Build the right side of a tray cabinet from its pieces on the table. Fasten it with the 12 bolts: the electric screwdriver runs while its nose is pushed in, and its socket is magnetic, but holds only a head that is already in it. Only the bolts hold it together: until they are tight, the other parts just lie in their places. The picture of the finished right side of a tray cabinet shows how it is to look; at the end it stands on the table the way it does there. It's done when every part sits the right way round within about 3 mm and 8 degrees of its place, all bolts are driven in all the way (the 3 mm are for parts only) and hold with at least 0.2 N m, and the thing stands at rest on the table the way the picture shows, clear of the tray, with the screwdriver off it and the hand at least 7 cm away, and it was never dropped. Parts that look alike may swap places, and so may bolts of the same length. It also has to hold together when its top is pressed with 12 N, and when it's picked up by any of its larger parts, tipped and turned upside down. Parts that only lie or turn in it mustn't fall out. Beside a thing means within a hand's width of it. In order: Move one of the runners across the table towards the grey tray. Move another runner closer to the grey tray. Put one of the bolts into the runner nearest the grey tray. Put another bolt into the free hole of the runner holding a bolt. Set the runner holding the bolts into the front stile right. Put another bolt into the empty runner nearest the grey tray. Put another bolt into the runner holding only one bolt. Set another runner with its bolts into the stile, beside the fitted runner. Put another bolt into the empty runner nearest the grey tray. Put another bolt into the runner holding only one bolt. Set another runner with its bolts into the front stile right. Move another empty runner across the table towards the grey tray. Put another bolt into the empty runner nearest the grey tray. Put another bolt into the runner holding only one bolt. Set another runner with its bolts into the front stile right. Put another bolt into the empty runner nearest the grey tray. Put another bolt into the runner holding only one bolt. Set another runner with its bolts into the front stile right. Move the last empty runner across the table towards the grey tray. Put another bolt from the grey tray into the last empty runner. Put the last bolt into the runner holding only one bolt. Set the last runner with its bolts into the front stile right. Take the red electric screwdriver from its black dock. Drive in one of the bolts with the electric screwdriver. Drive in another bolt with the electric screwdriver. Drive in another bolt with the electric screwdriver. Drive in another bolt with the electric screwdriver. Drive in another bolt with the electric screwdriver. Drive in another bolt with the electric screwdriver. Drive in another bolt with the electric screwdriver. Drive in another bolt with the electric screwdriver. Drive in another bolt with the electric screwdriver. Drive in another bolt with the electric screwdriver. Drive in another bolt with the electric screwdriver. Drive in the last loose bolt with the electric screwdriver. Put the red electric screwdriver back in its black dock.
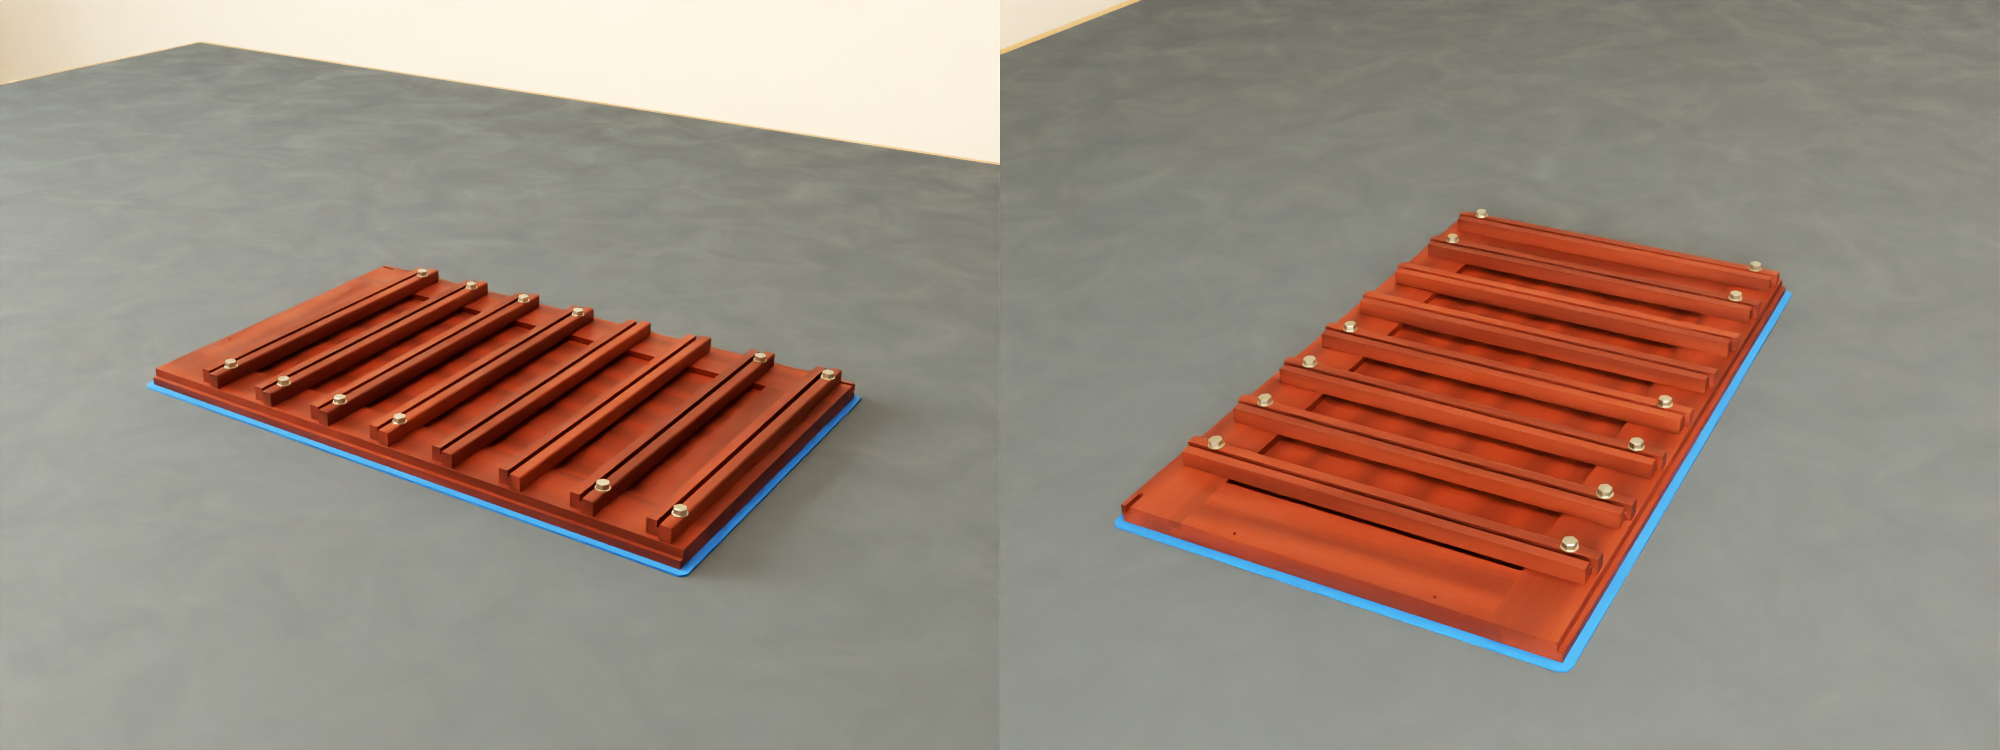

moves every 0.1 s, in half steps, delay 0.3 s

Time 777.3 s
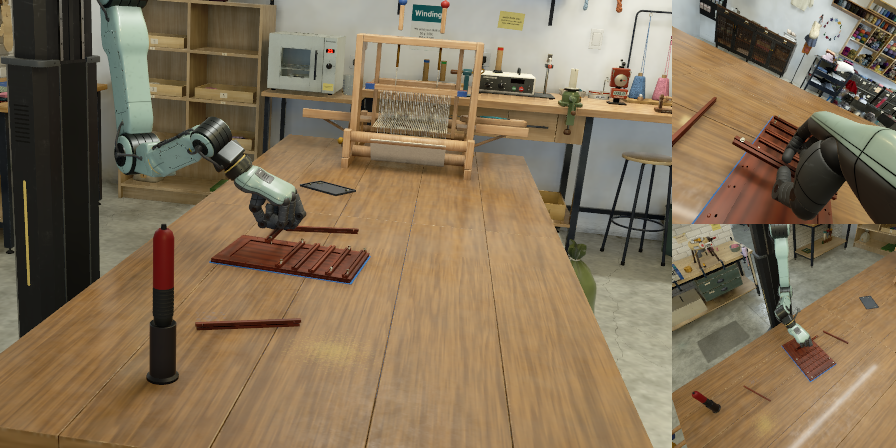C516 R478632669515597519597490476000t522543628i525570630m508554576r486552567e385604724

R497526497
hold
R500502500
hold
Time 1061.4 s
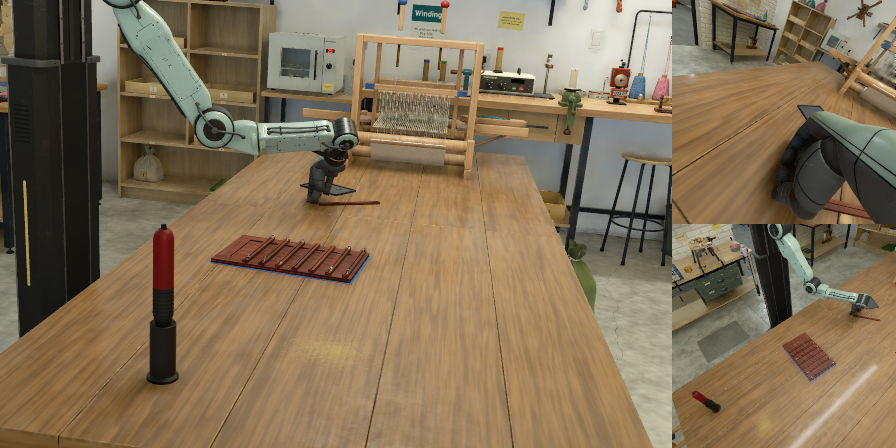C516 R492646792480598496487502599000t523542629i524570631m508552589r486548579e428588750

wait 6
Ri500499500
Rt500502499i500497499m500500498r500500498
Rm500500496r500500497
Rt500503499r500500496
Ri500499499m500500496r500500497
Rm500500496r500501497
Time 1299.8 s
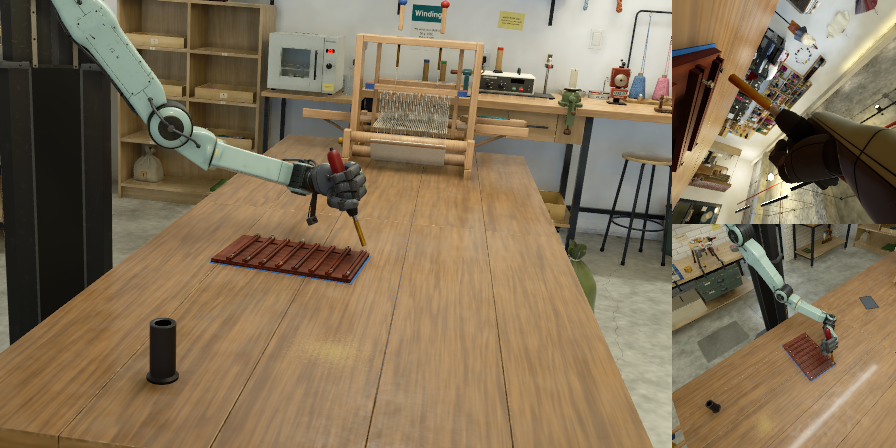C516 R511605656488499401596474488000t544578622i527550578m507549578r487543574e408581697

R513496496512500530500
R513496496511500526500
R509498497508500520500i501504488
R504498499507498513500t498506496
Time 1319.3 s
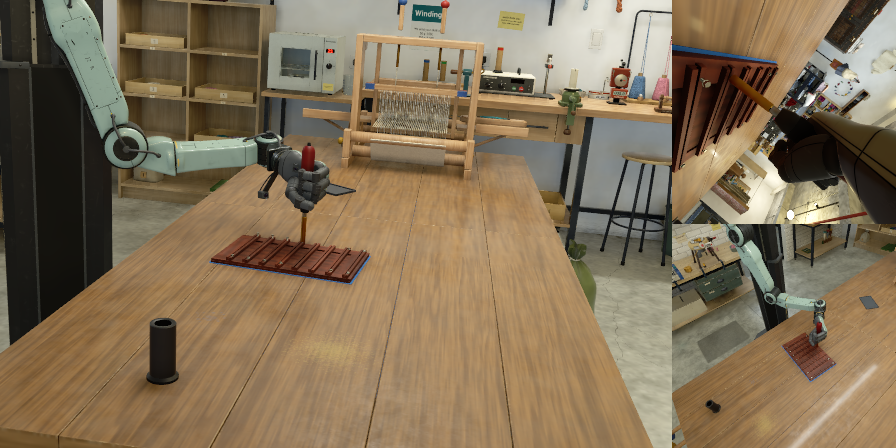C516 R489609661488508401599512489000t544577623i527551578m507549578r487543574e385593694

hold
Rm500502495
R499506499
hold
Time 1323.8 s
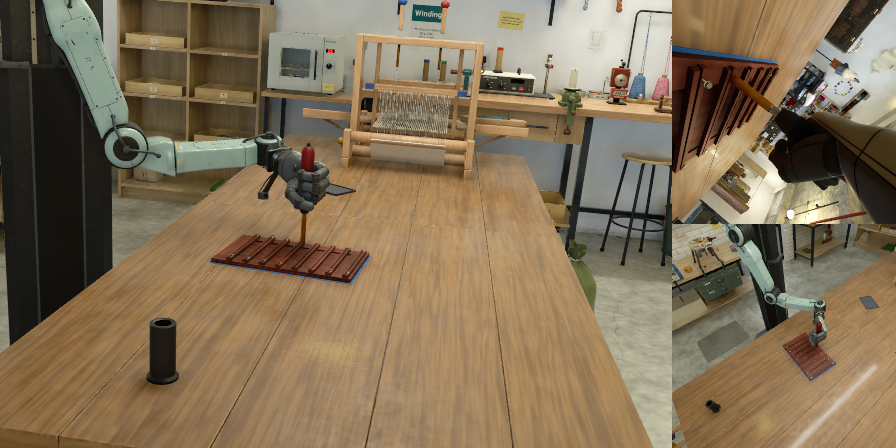C516 R489609661488508401599512489000t544578622i527551578m507549578r487543574e385593694

R457502516487500463500
R456506515487500463500t497507495
R462506512490502466500
R479502507495502480500
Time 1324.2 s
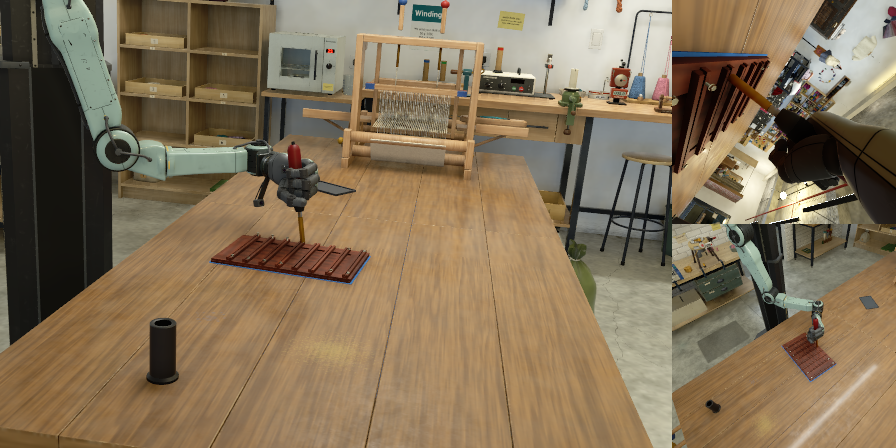C516 R482608664489502401599488489000t544578622i527551578m507549578r487543574e377596693

R493496501r500507489
R500490500
R500488500
R501486499503500503500i500504489
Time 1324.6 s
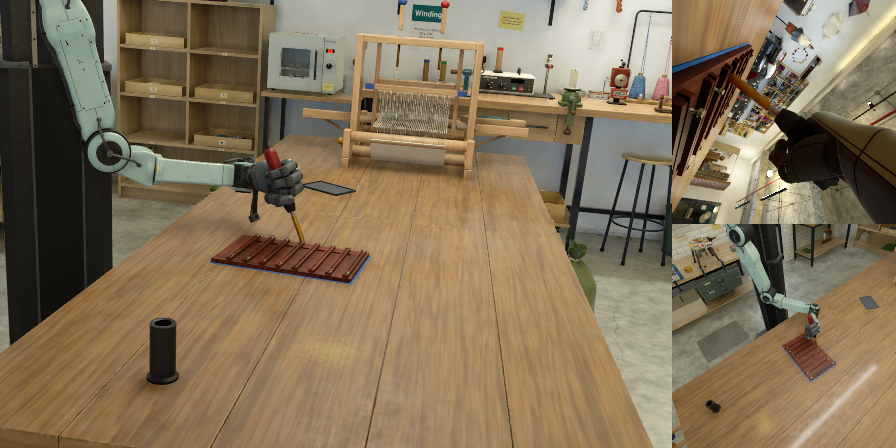C516 R475609666489498401594468490000t544578622i527551578m507549578r487543574e374596692

R501484499504500507500
R506484497507500516500
R509486497511500526500
R511490497512500530500
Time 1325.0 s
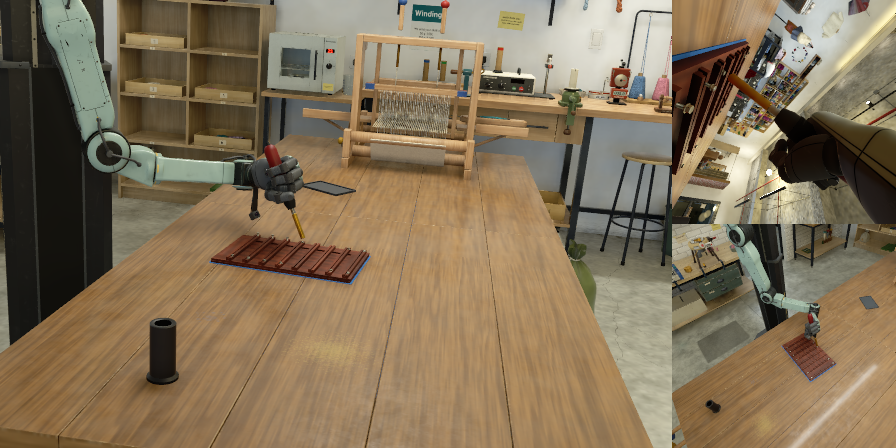C516 R475606666489498401595469490000t544578622i527551578m507549578r487543574e374596692

R513492496512500530500t498506496i501504488
R513494493512500530500
R511498495511500529500m499502495
R509498497509500521500
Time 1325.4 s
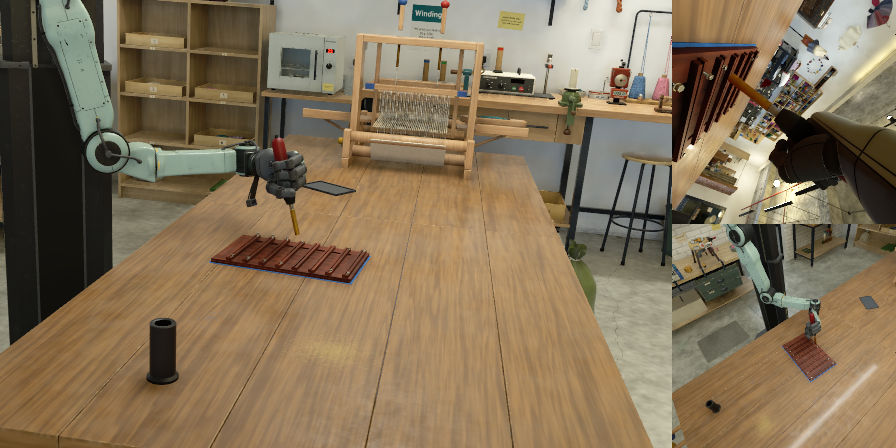C516 R477604665489502401598487489000t544578622i527551578m507549578r487543574e374596692

R504500499507500513500
R501500499506500506500
R500498500
hold
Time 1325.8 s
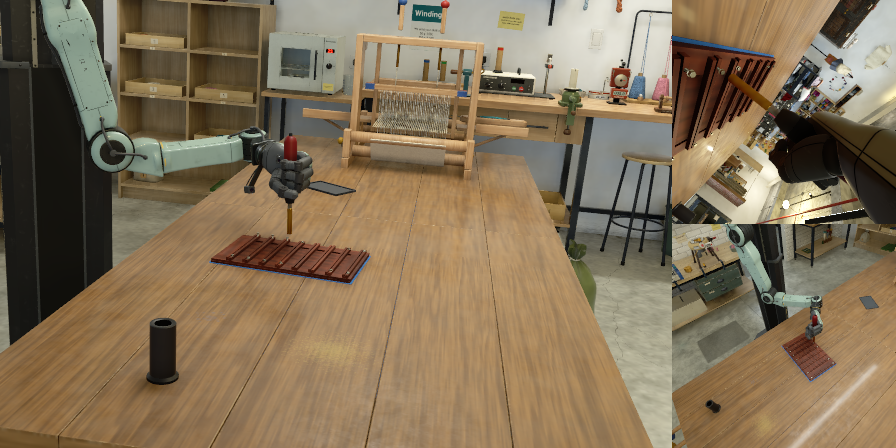C516 R480604664488505401599509488000t544578622i527551578m507549578r487543574e377595693

Rm500501495
Rr499507489
Ri502504488
Rm501501495
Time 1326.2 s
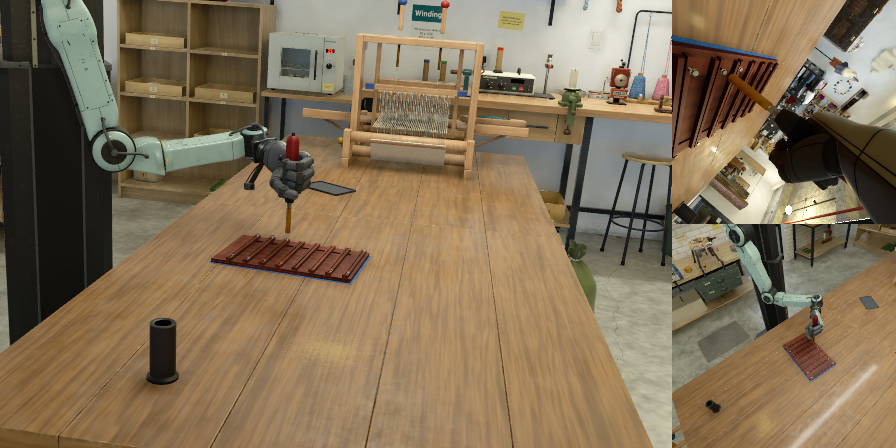C516 R480604664487506401599512488000t544578622i527551578m507549578r487543574e377595693

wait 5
R500502500i501504488
R500510500
R500516500m500501494
R500512500
hold
Rm499502495
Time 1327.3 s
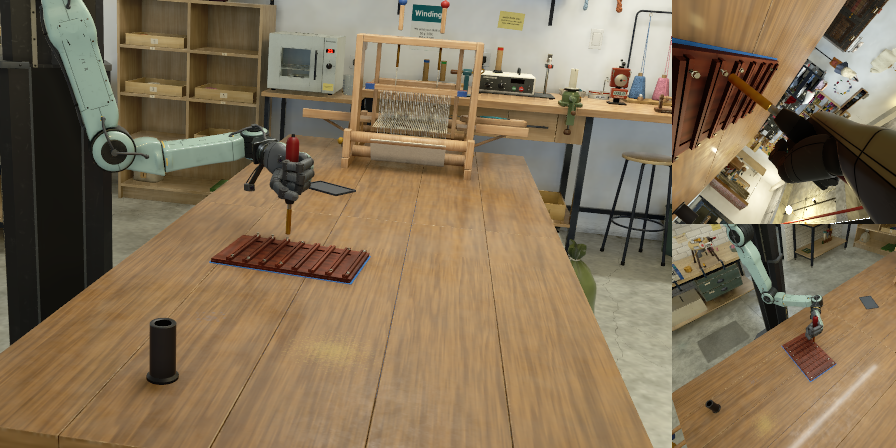C516 R480605664487506401599512488000t544578622i527551578m507549578r487543574e377595693

hold
hold
hold
R499504499i501504488
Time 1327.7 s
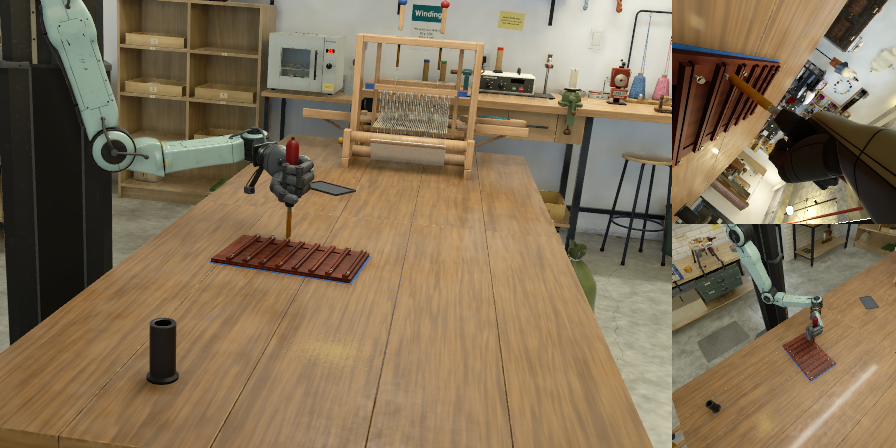C516 R480606664487507401599511488000t544578622i527551578m507549578r487543574e377595693

hold
R500506497m500501495
R500508497
R500508497
R500510497
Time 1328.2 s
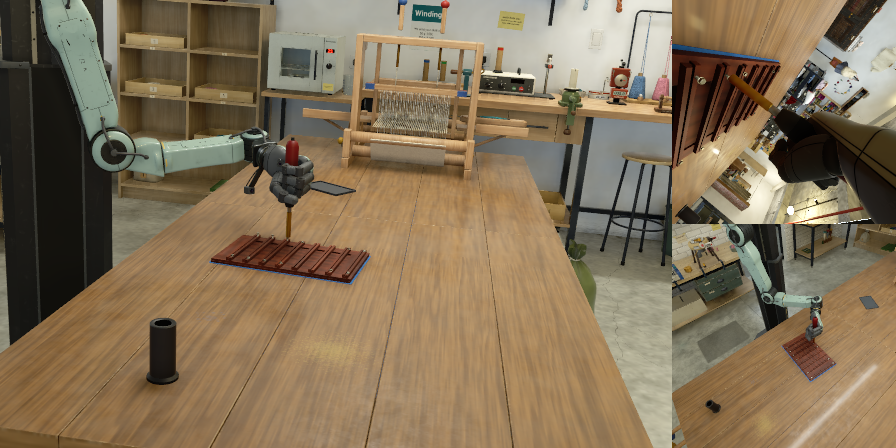C516 R480607664487508401599511488000t544578622i527551578m507549578r487543574e377595693

Rm501501494
R499508499
Ri501504488
hold
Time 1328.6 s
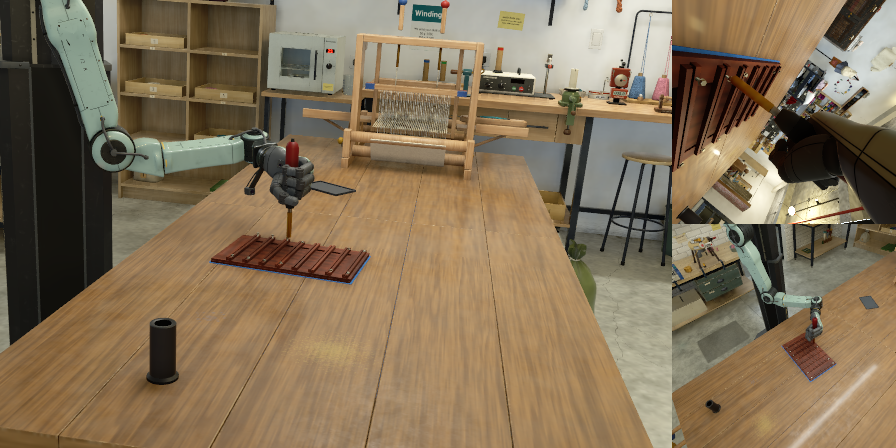C516 R480608663487509401599511488000t544578622i527551578m507549578r487543574e377595693

hold
R500506500
hold
hold
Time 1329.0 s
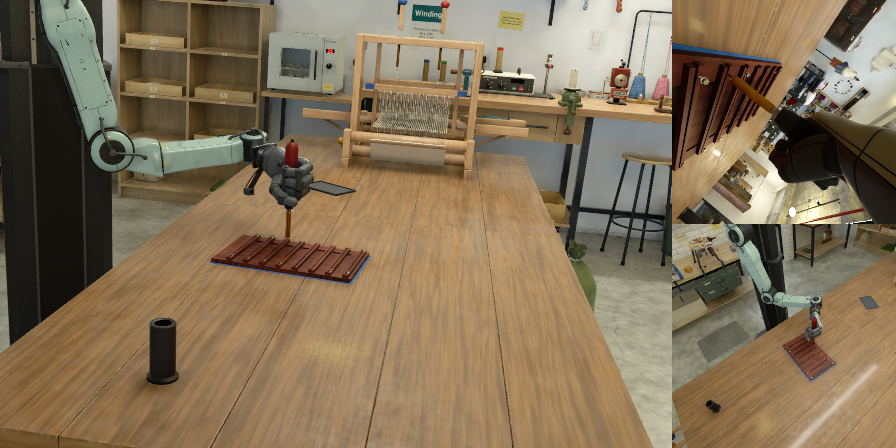C516 R480608663488509401599511489000t544578622i527551578m507548578r487543574e377595692

Rm500502495
hold
R500506500
hold
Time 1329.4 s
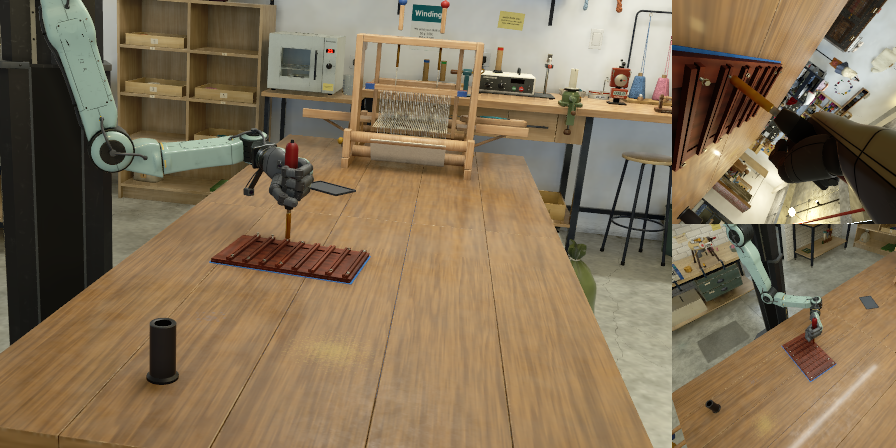C516 R480608663488509401599511489000t544578622i527551578m507548578r487543574e377595692

hold
Rr500507489
hold
R500506500
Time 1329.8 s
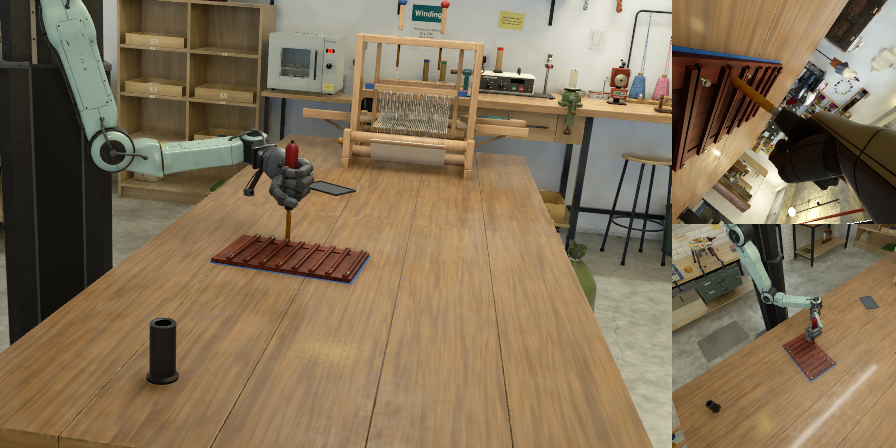C516 R480608663488509401599511489000t544578622i527551578m507549578r487543574e377595692

hold
hold
hold
R500506500
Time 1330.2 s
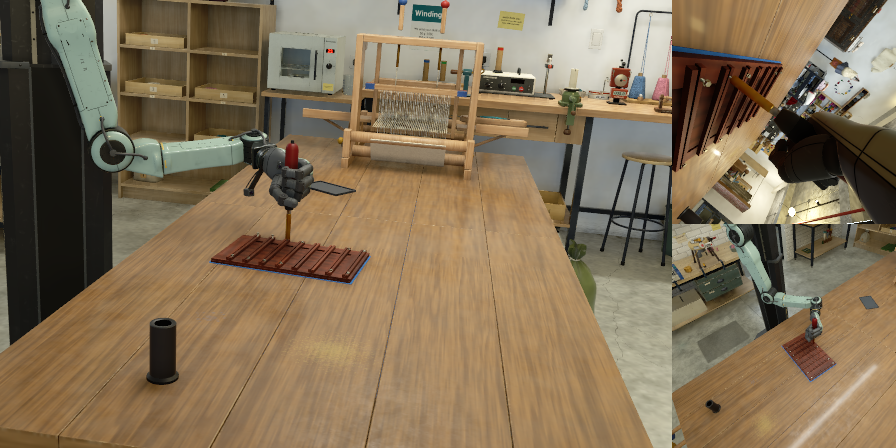C516 R480608663488509401599511489000t544578622i527551578m507549578r487543574e377595692

hold
hold
hold
hold
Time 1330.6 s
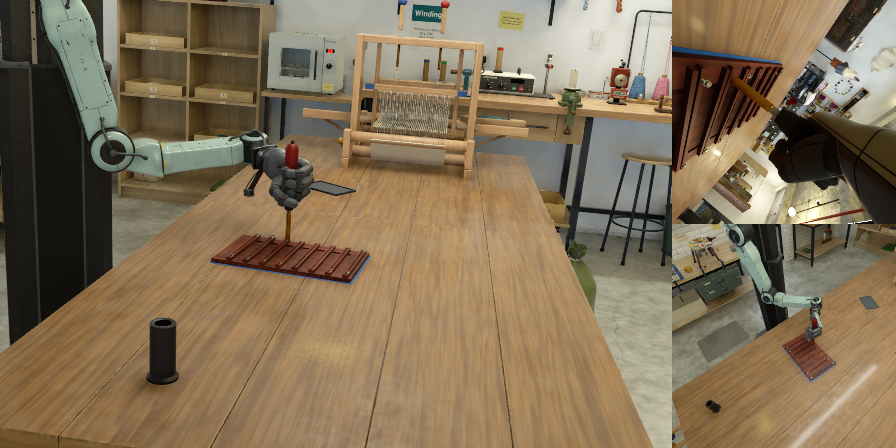C516 R480609663488509401599511489000t544578622i527551578m507549578r487543574e377595692

Rm500502494
hold
hold
hold
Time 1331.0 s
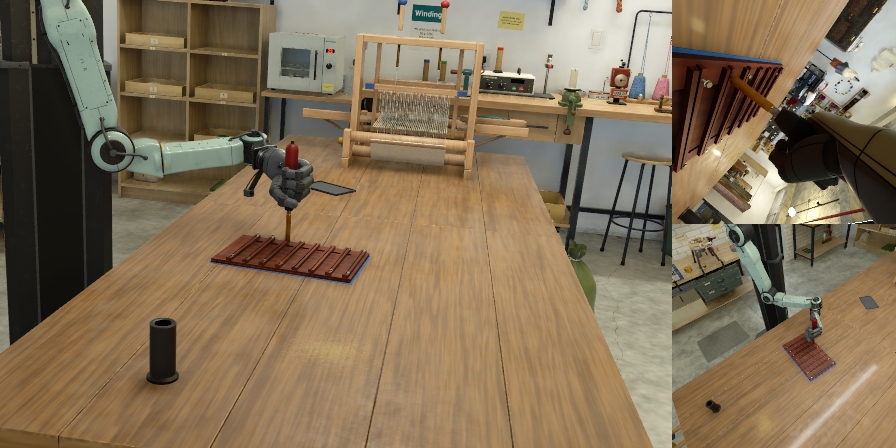C516 R480609663488509401599511489000t544578622i527551578m507549578r487543574e377595692

R500506500
hold
hold
hold
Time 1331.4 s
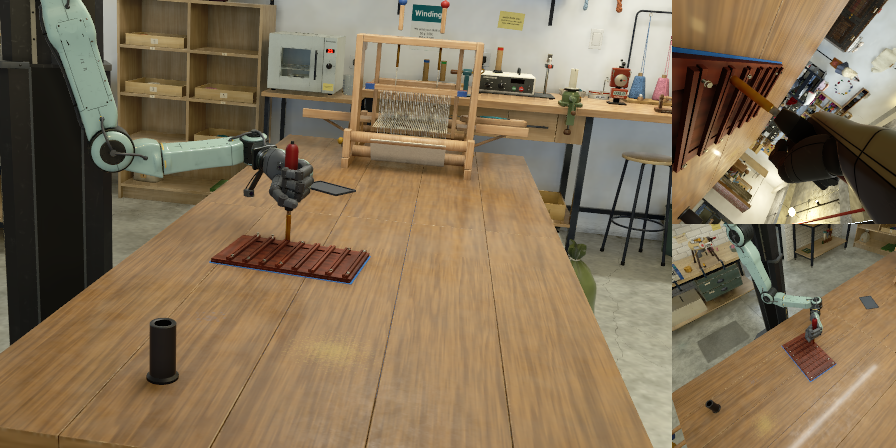C516 R480609663488509401599511489000t544578622i527551578m507549578r487543574e377595692

Rr499507489
hold
hold
hold
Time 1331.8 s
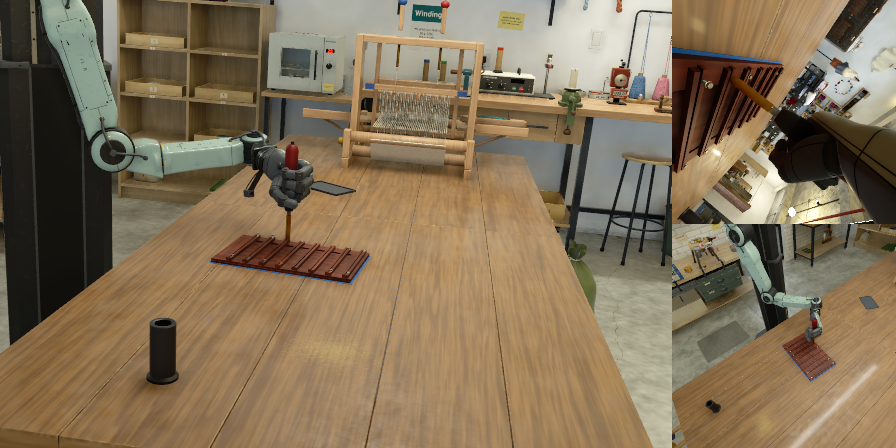C516 R480609663488509401599511489000t544578622i527551578m507549578r487543574e377595692

R500506500
Rm500501494
hold
hold
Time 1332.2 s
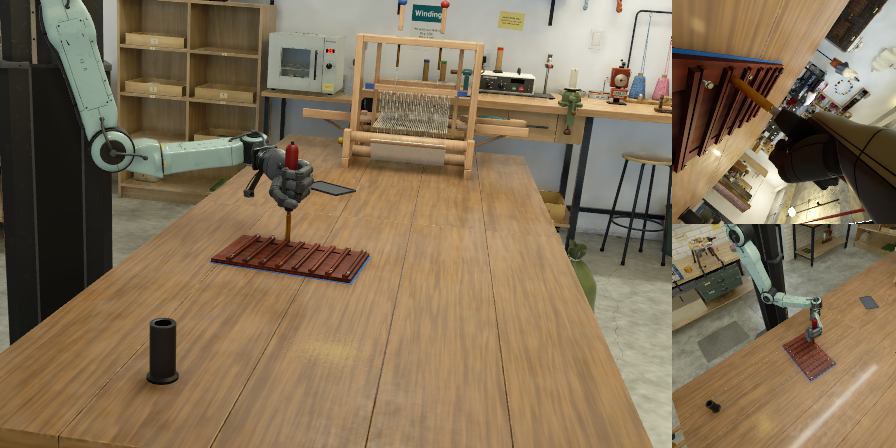C516 R480609663488509401599511489000t544578622i527551578m507549578r487543574e377595692

hold
hold
Rr500507489
hold
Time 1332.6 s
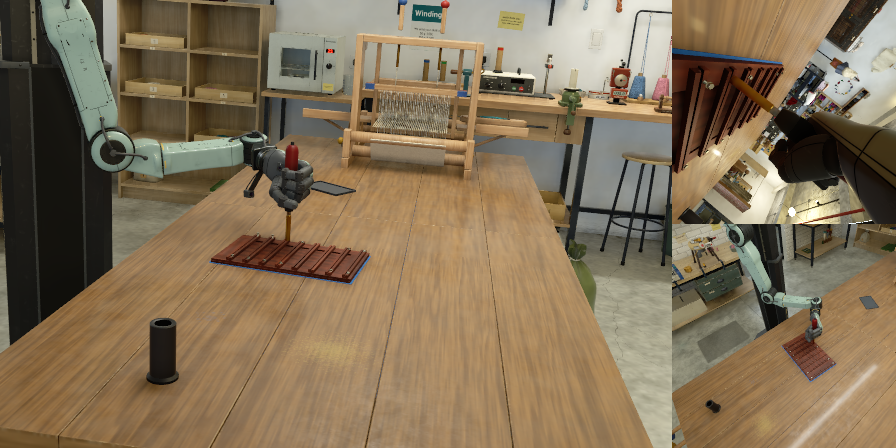C516 R480609663488509401599511489000t544578622i527551578m507549578r487543574e377595692

hold
hold
hold
Ri502504488
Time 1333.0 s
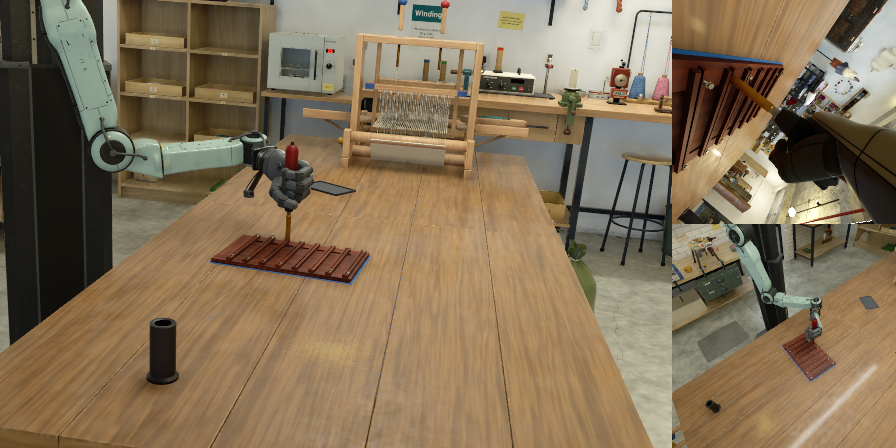C516 R480609663488509401599511489000t544578622i527551578m507549578r487543574e377595692

hold
hold
hold
hold
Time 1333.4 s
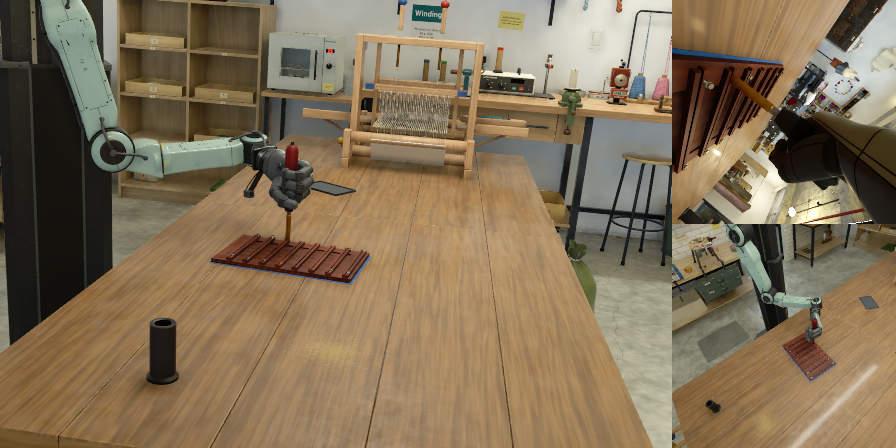C516 R480609663488509401599511489000t544578622i527551578m507549578r487543574e377595692

Ri501504488
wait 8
Rm500502495
hold
Rr499507489
R500502500
R501498501
R494496506496500496500
R477494511492500480500
R461496515488500467500
R457498516487502463500
R457502516487502463500
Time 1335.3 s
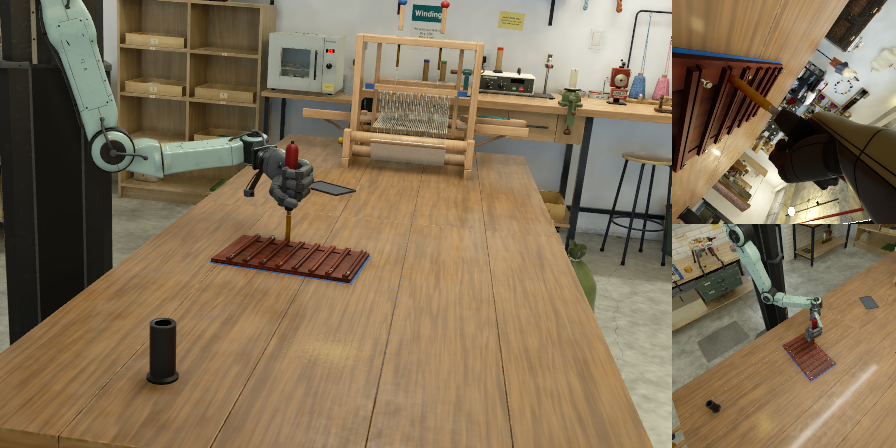C516 R479608664488508401599508489000t544578622i527551578m507549578r487543574e375596692

R459506515487500463500
R464506512489500469500
R481500507495502483500
R496494501
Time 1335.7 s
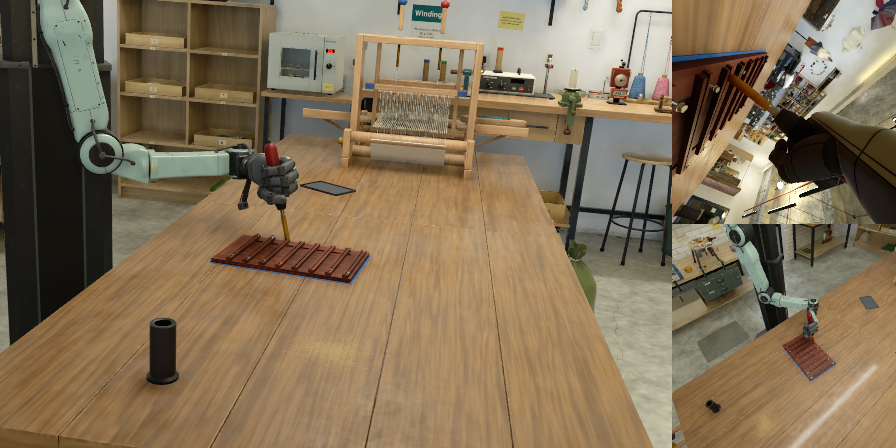C516 R470608667489501401597480489000t544578622i527551578m507549578r487543574e368597691

R500490500m501501494
R500488500
R501484499503500503500
R503484497505500509500
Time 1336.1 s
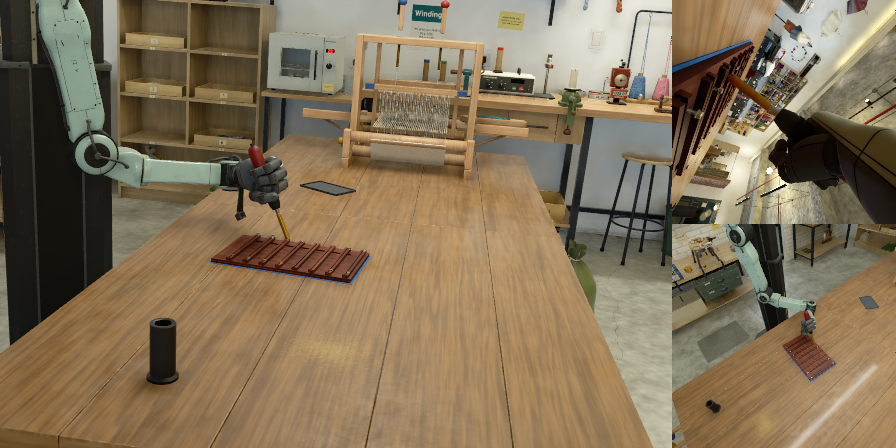C516 R466608668489498401594468490000t544578622i527551578m507549578r487543574e367597691

R507484496508500520500
R510486496509500527500r500507489
R513490496512500530500m500501494
R514494495513498531500
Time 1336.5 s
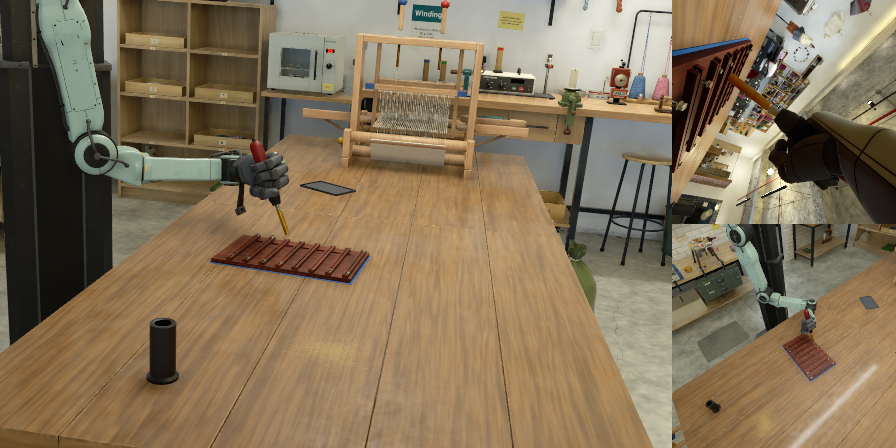C516 R467605668488499401596474489000t544578622i527551578m507549578r487543574e367598690

R511496495512498530500
R510496496511500526500
R509498497509500519500
R506500497507500513500
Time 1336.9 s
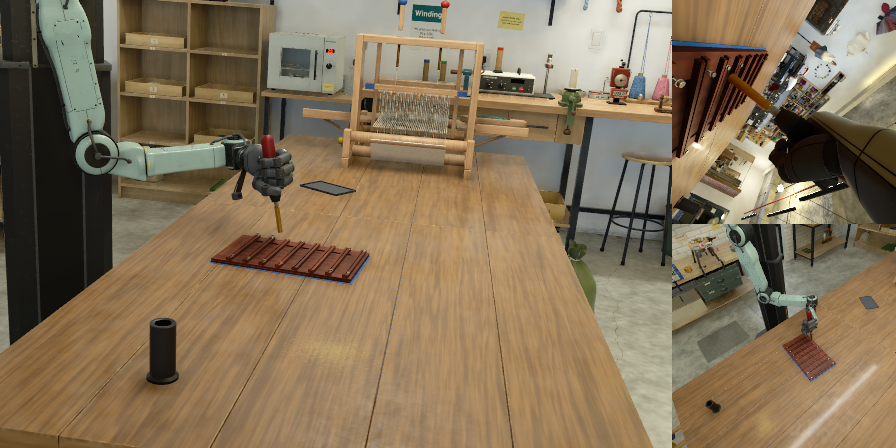C516 R469604667488503401599495488000t544578622i527551578m507549578r487543574e368597690

hold
R500498500m499502494
Rr499507489
hold
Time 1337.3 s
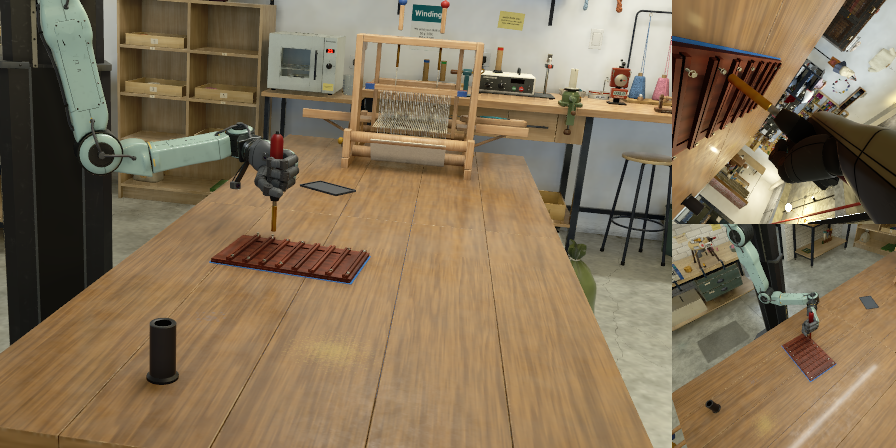C516 R471604666488506401599512488000t544578622i527551578m507549578r487543574e370597691

Ri500504488
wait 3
Rt498507496i501504488m500502495
hold
hold
Rm501501494
hold
R500502500
R500512500t497507495
R500518503i501504488
R500512503
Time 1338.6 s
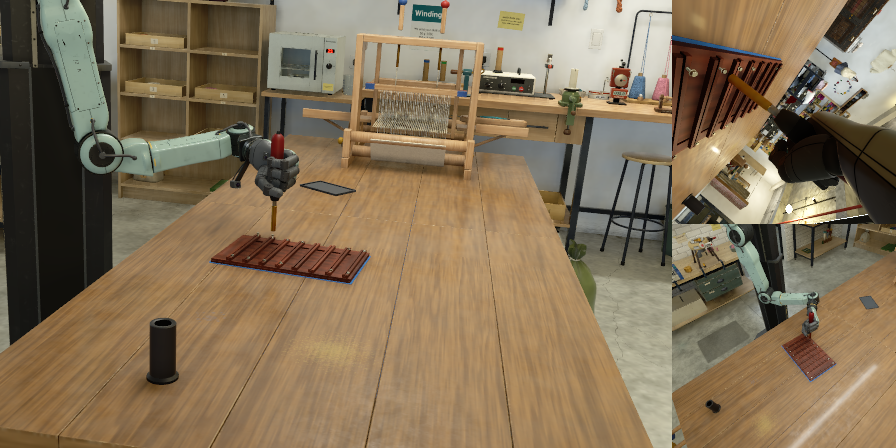C516 R471604666488506401599512488000t544578623i527551578m507549578r487543574e370597691

Rt497507494
hold
hold
Ri502504488
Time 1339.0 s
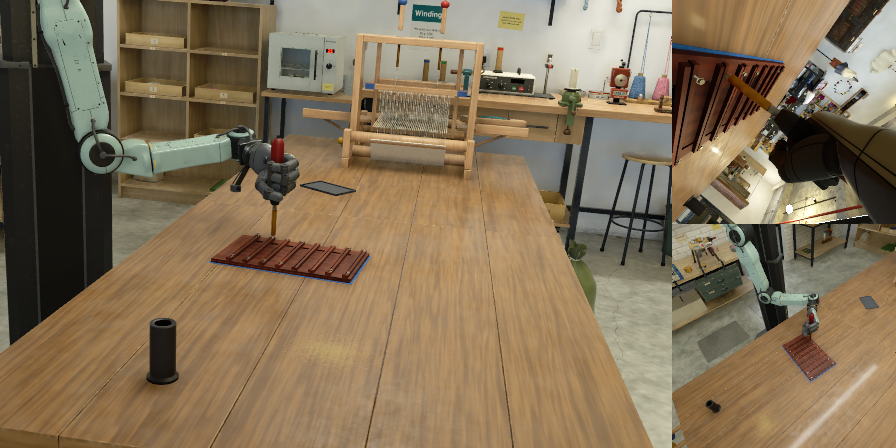C516 R471606666488507401599512488000t544578622i527551578m507549578r487543574e370597691

hold
R500504500m500502495
R499506499
R500508497t498506496
R500508497
